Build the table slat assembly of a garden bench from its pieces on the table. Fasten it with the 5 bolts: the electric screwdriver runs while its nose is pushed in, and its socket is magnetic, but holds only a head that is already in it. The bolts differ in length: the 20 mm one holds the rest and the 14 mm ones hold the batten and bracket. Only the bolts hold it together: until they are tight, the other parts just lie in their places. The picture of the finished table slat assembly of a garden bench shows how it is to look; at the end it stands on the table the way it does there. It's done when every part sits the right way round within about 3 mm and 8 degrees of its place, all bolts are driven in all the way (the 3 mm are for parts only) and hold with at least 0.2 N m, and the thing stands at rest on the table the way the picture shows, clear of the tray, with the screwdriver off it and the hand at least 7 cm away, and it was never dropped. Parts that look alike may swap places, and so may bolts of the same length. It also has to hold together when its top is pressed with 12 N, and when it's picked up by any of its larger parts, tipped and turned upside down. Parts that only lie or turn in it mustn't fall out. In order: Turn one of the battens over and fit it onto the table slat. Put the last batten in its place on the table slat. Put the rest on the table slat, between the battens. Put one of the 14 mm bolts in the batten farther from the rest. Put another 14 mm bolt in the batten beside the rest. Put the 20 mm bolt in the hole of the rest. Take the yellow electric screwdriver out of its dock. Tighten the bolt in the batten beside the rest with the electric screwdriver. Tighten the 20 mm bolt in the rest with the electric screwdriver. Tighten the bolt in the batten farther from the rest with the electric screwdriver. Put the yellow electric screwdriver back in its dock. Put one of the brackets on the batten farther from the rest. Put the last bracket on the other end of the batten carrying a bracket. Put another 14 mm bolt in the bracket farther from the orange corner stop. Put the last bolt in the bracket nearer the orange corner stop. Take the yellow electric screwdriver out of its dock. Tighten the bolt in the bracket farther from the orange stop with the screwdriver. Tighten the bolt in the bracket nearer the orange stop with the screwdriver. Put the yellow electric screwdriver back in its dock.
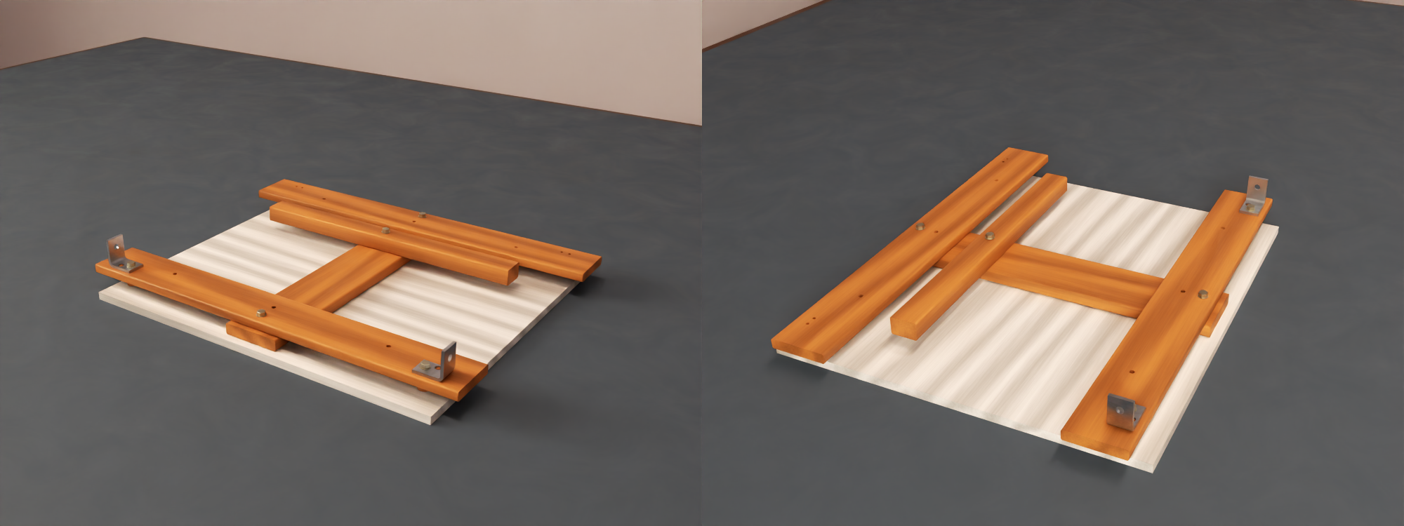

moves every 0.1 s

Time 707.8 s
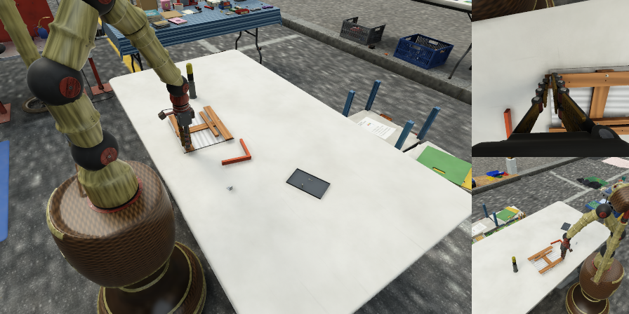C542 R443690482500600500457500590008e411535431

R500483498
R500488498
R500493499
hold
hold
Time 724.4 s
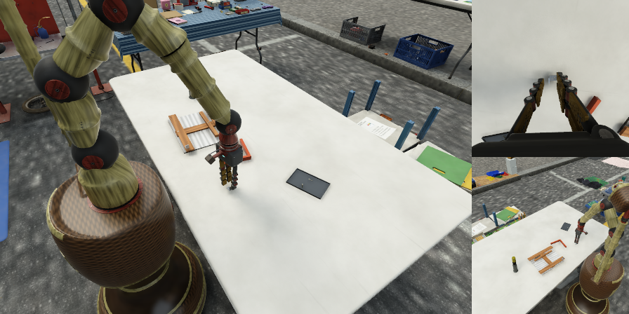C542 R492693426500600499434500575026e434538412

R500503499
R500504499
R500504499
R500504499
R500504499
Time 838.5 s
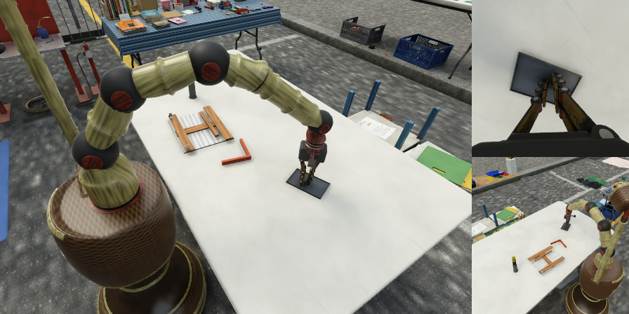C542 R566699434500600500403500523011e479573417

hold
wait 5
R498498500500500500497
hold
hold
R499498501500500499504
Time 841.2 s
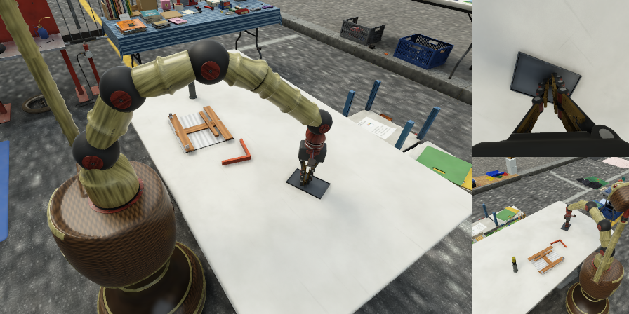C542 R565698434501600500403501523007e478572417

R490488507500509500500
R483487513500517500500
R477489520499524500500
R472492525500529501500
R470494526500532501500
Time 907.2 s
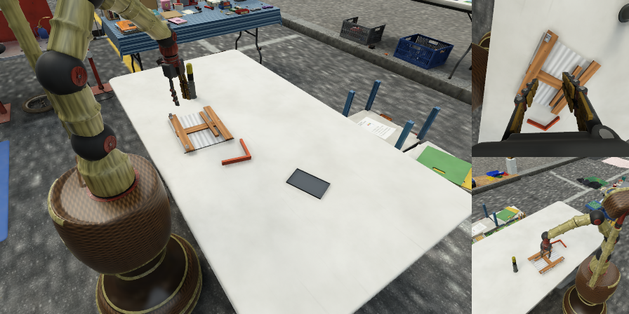C542 R434662534508600496553499585056e399537452

R501469540501504501500
R502469540502503501500
R502470540502503502500
R501470541501503502500
R501470541501503501500
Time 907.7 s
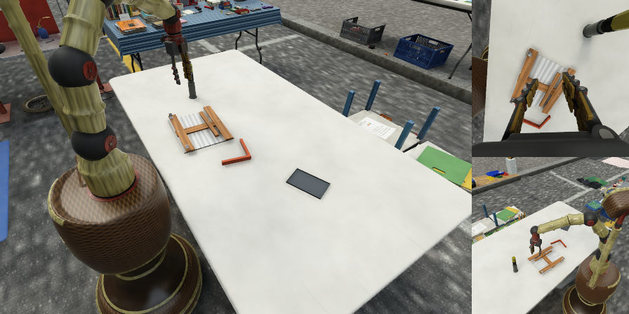C542 R434647556505600497558499581056e401540464

R501472542501504501500
R501476543502504502500
R500484545502503502500
R500493546502503501500
R499499548501503501500
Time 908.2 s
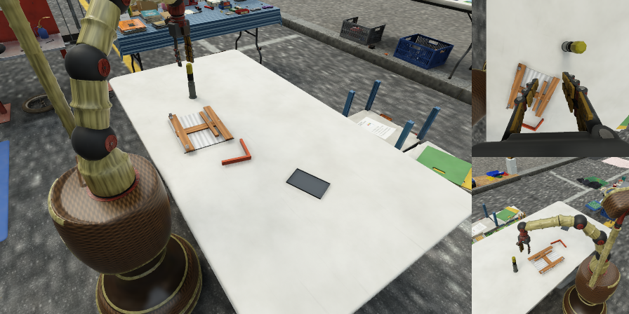C542 R435637580502600498563500577056e404549481

R499502549501503501500
R499503546502503501500
R499503540502503501500
R499500528502502501500
R500500516
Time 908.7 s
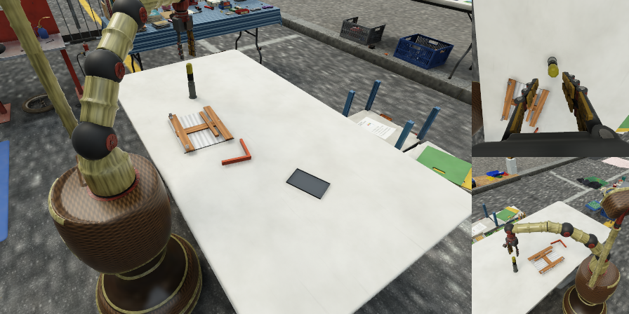C542 R434639603500600499567501574056e407567500

R500499505
R499498500501501500500
hold
hold
hold
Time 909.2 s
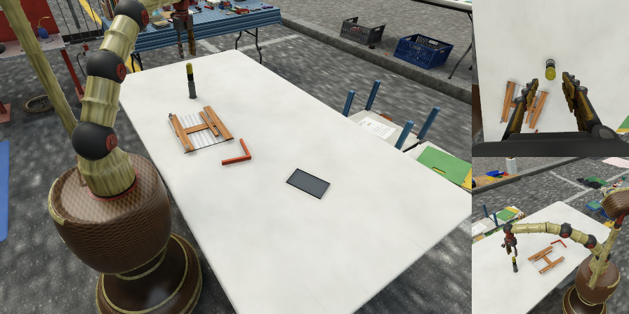C542 R434639604500600500568500573056e408568502

hold
hold
R500498498
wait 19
R499499498500500500494
R499501498
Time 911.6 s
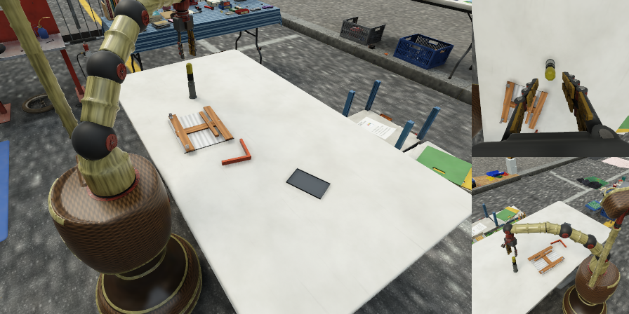C542 R434639605500600500568500573056e408568502

R500506497500499500500
R500512497500499500504
R500518497
R499525498
R499530498
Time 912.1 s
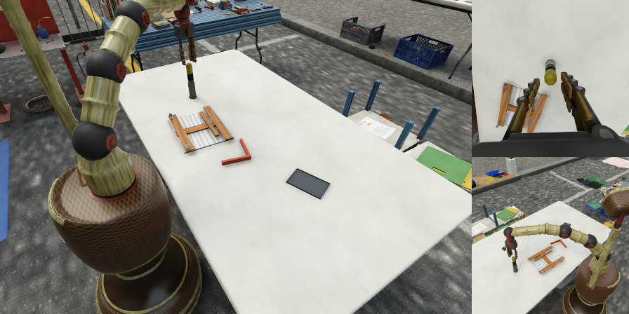C542 R434649604500600499567501574050e408570502

R499534498
R500533498
R500533498
R500530498
R499524498
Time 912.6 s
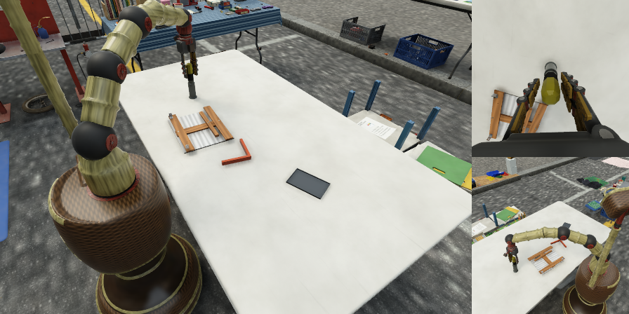C542 R434667604500600499567501574050e408574504

R499516498
R499509498
R500504498
R500500498
hold
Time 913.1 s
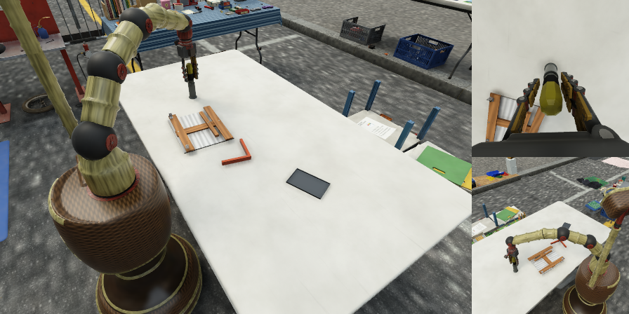C542 R434672604500600499567501574050e409576505

R499498498501500500460
R499498499501500500460
R500498499500500500460
hold
R500498498500500500460
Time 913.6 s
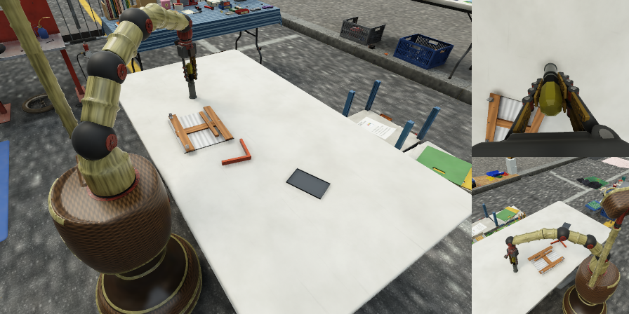C542 R434672604500600500567500574033e409576505

R499498498500500500465
R499498497
hold
hold
hold
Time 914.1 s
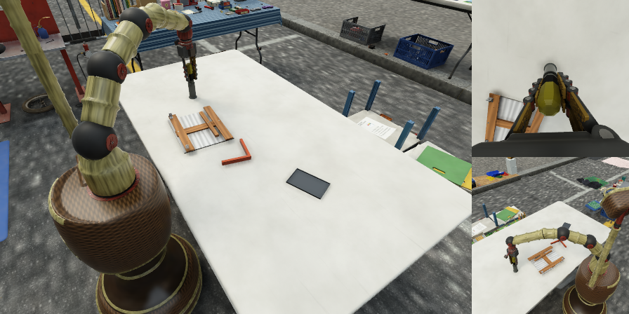C542 R434672604500600500567500574032e409575505

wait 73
R499496497
R499494498
R499489498
R499482498
R499472498
R500464499
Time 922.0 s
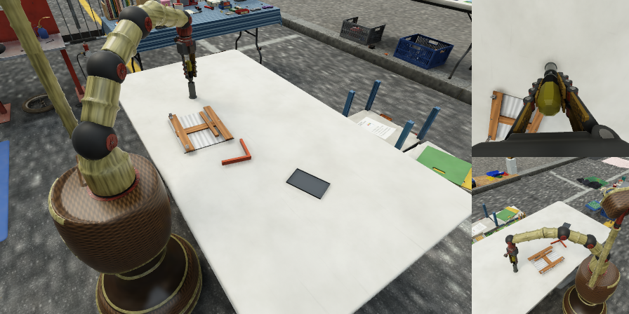C542 R434666604500600499567501574032e408573504

R500456499
R499451498
R497455491
R494465482
R490482468
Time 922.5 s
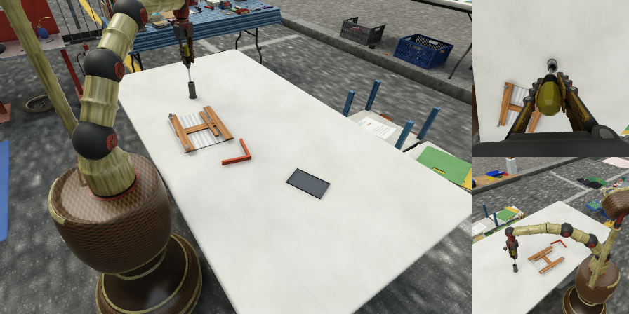C542 R433646601500600500567500574032e407565498

R487496456
R485505448
R485507447
R485506447
R485507447
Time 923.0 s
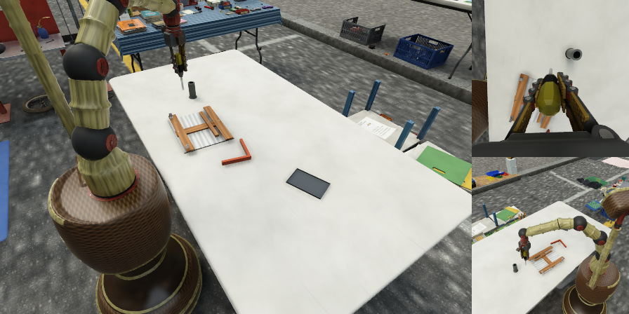C542 R426648576500600500567500574032e401547477

R484507447
R484507447
R484507448
R485508449
R488509457
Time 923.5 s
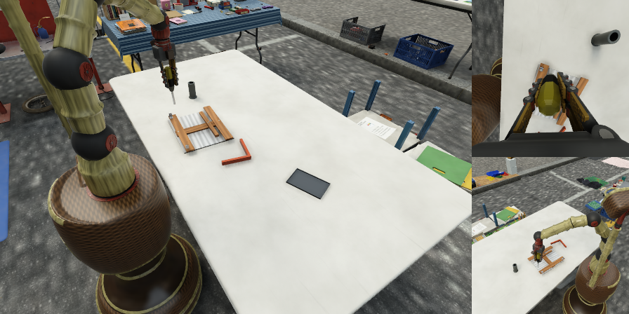C542 R418654549500600500567500574032e396538457

R491511468
R495510482
R498508492
R499502498
hold
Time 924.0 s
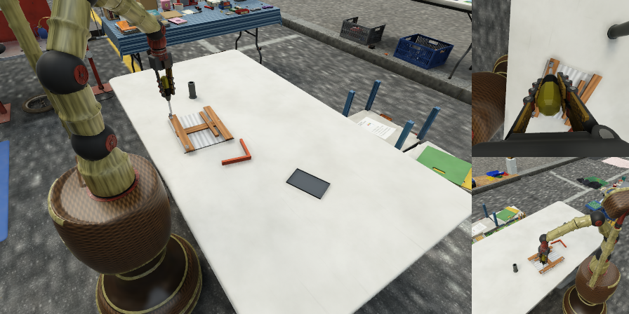C542 R416659540500600499567501574032e395537453

hold
R500497498
hold
hold
hold
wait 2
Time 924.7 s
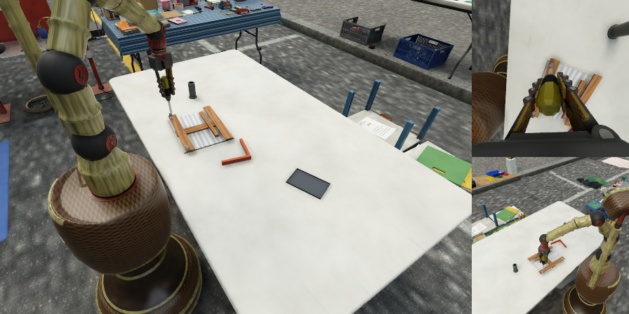C542 R416659540500600499567501574032e395537452

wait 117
R499498499
R499499500
R498501501
R498501501
R498501501
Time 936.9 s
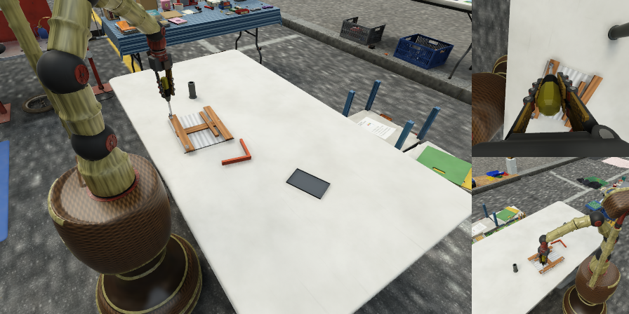C542 R415661541500600499567501574032e395537454

R498501501499500500500
R497502500
R497503500
R498502500
R499502500
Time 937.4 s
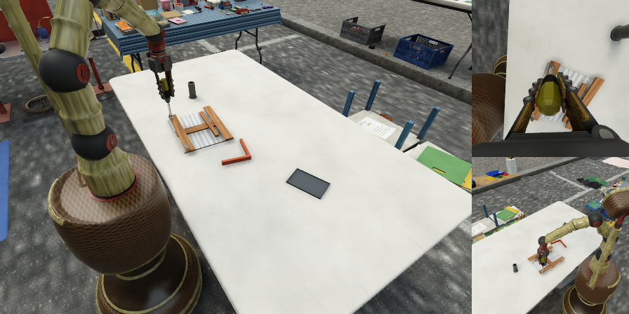C542 R414663542500600498567502574032e395538456

R500502499
R500501498
R500500498
hold
hold
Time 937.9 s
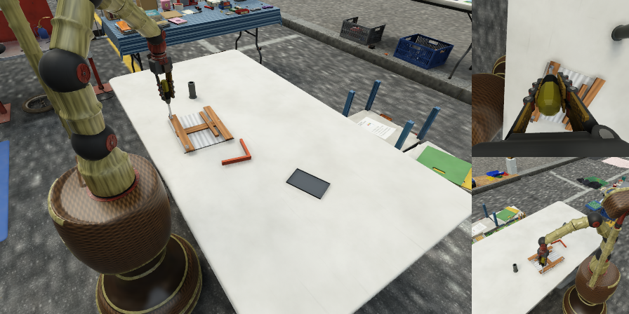C542 R414665542500600498567502574032e395539457

R499498499
hold
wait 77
R500498498
hold
R500499499
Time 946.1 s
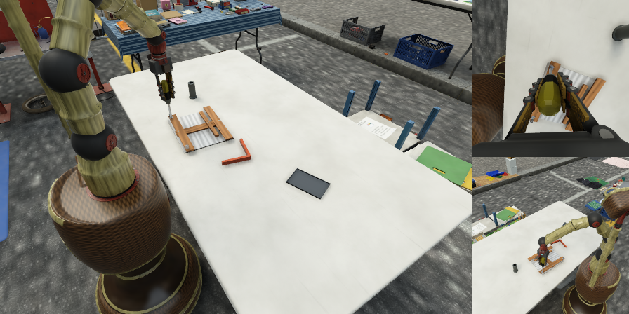C542 R414665542500600498567502574032e395539457

hold
hold
R500499498
hold
R500498498
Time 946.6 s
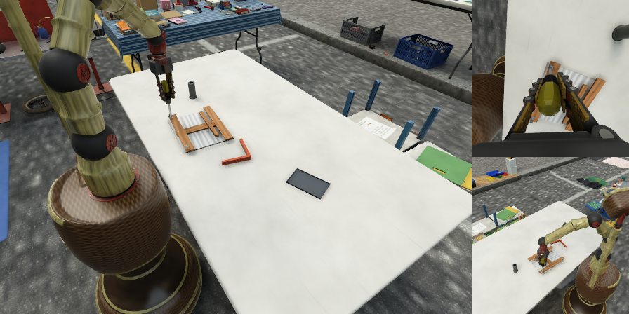C542 R414665542500600499567501574032e395539457

R500498498
hold
hold
hold
hold
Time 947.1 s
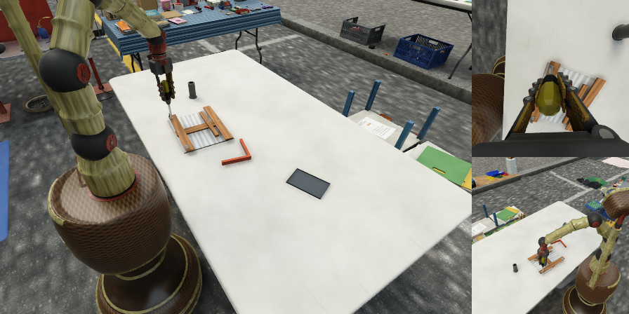C542 R415665542499600498567502574032e395539457

hold
hold
hold
hold
hold
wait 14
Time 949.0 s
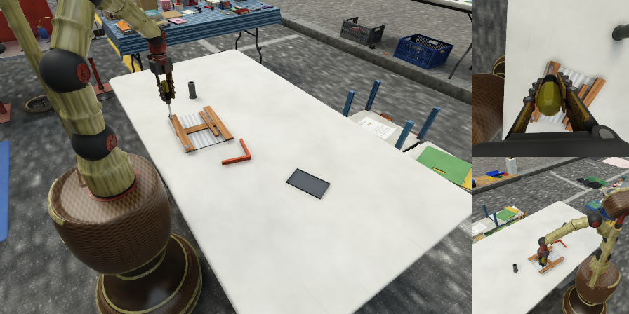C542 R415665542500600498567502574032e395539457

hold
hold
hold
hold
hold
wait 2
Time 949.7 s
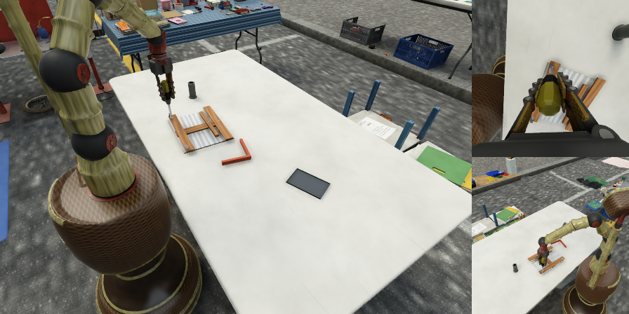C542 R415665542500600498567502574032e395539457

hold
hold
hold
hold
hold
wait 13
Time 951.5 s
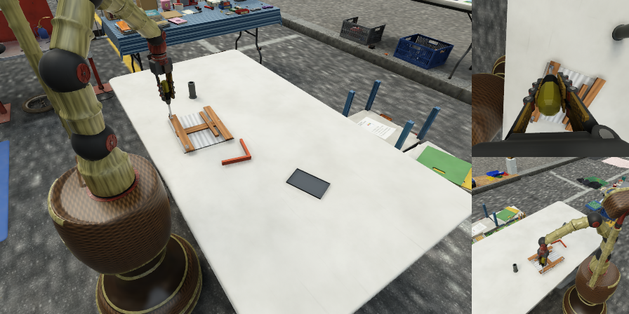C542 R415665542500600498567502574032e395539457

hold
hold
hold
hold
hold
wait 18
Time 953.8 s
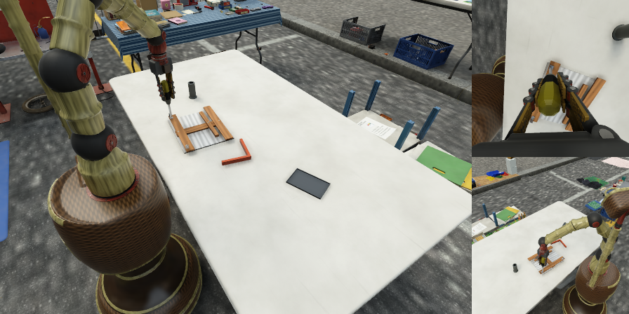C542 R415665542500600498567502574032e395539457

hold
hold
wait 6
R500499499
R500500499
R500501499
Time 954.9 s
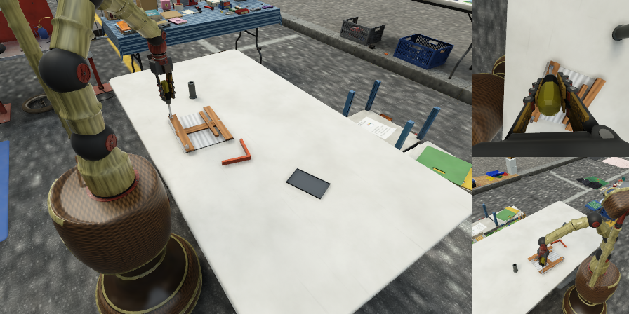C542 R415665542499600498567502574032e395539457

R500502498
R499502498
hold
hold
R500502498499500500500
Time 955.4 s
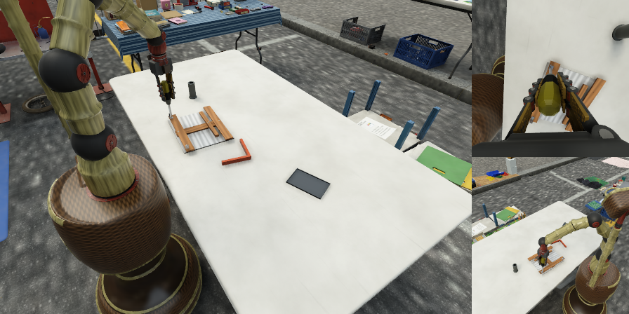C542 R415666542500600499567501574032e395539457

hold
hold
R500501498
R499502498
hold
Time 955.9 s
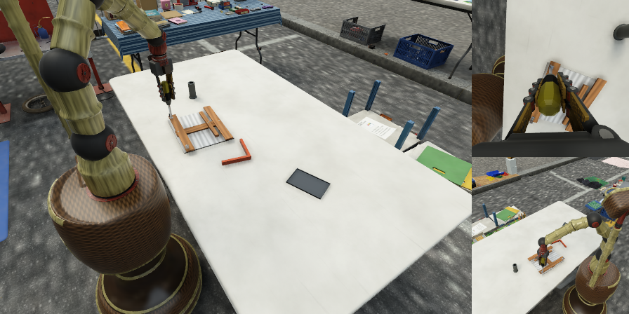C542 R415666542500600498567502574032e395539458

hold
R500502498
hold
R500502498
hold
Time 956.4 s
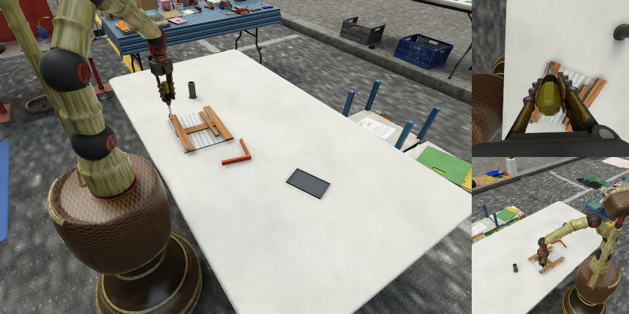C542 R415667542500600498567502574032e395539458

hold
R499502498
hold
R500502498
R500502498
